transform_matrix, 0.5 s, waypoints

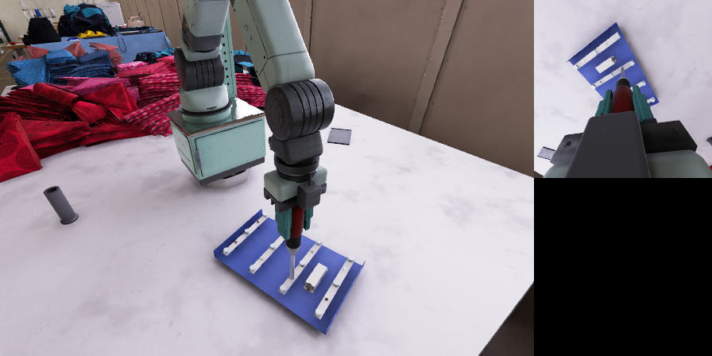R 505 -82 197, 0 0 -100, -5 -100 0, 34. Camera 772 -308 553, -69 44 -58, 56 83 -3
matrix: 0.999 -0.053 0.002 0.505 -0.053 -0.999 0.001 -0.082 0.002 -0.002 -1.000 0.197; gripper: 0.034

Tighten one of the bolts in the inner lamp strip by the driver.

matrix: 0.999 -0.054 0.001 0.505 -0.054 -0.999 -0.001 -0.082 0.001 0.001 -1.000 0.193; gripper: 0.025
